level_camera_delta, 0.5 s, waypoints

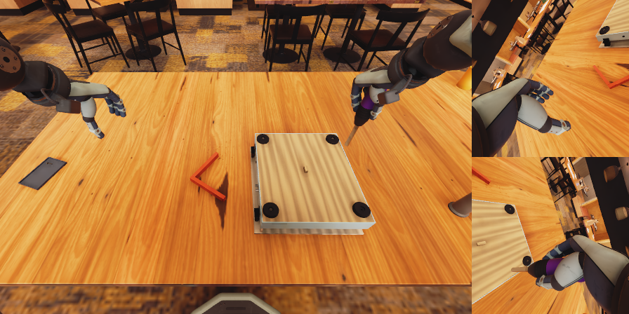R 281 290 383, 19 98 4, -34 3 94, 24, tips 6 11 104, 16 48 106, 3 47 106, -11 40 102. L -271 294 345, 0 100 1, -26 1 -97, 58, tips 13 -4 105, 18 -74 105, 4 -75 105, -10 -75 102. Base. Head 0 50. Camera 557, 0 77 64, 100 0 0

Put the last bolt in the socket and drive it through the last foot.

R498499501500500500485t503525495i500486494m501490495r500500500 L498501501500500500500i500500500m500500500r500500500 B567615500
